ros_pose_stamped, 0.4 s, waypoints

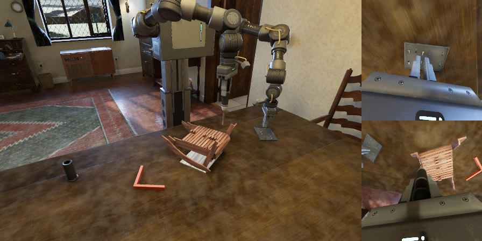R 571 -26 340, 0 1 -100, 50 -87 -1, 31. L 531 298 75, -4 -4 -100, -83 55 1, 9. Base. Camera 1287 -552 657, -81 34 -47, 40 92 -2
right_pose: {position: {x: 0.5710, y: -0.0264, z: 0.3404}, orientation: {x: -0.966, y: -0.259, z: 0.001, w: 0.003}}
right_gripper: {position: 0.0307}
left_pose: {position: {x: 0.5308, y: 0.2983, z: 0.0751}, orientation: {x: 0.473, y: -0.880, z: 0.007, w: 0.027}}
left_gripper: {position: 0.0094}
base: {forward: 0.0000, left: 0.0000, turn_left: 0.000}

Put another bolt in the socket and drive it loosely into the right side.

right_pose: {position: {x: 0.5706, y: -0.0257, z: 0.3133}, orientation: {x: -0.966, y: -0.259, z: 0.000, w: 0.003}}
right_gripper: {position: 0.0000}
left_pose: {position: {x: 0.5316, y: 0.3078, z: 0.0294}, orientation: {x: 0.474, y: -0.881, z: 0.000, w: -0.002}}
left_gripper: {position: 0.0097}
base: {forward: 0.0001, left: 0.0000, turn_left: 0.000}
